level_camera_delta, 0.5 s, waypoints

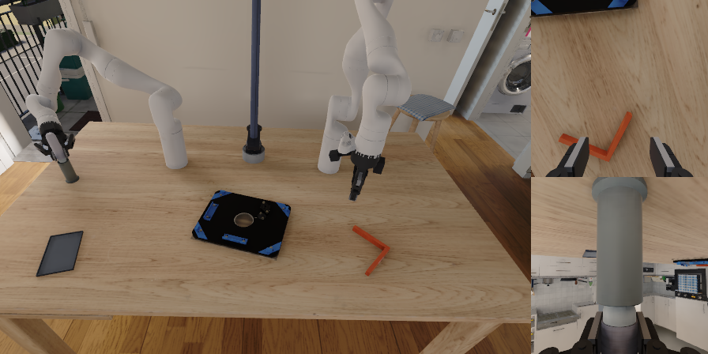R -742 660 888, 56 24 -79, 82 0 58, 30. L 292 581 652, 0 100 0, 34 0 94, 58. Camera 783, 2 64 77, 100 -4 0

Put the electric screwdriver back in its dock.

R500502501500500500471 L500500500500500500500
